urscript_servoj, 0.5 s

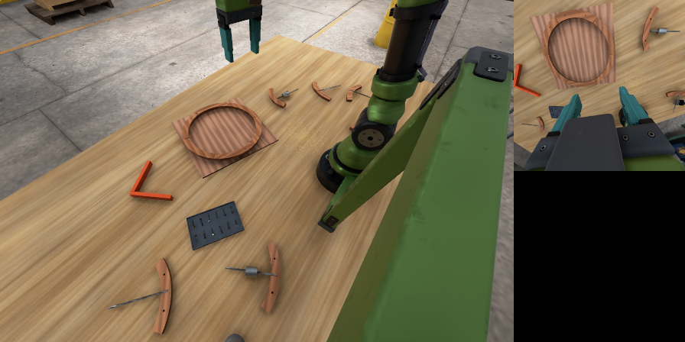R joints -6 9 0 86 -32 102 -9, 383 41 300, 0 0 -100, -29 -96 0, 71. Camera 23 444 534, 34 -44 -83, -79 -61 0
servoj([-0.1049, 0.1520, 0.0029, 1.5093, -0.5589, 1.7877, -0.1578])
rq_move(62)

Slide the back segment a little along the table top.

servoj([-0.1460, 0.1164, -0.0085, 1.7706, -0.4327, 1.4922, 0.3789])
rq_move(136)
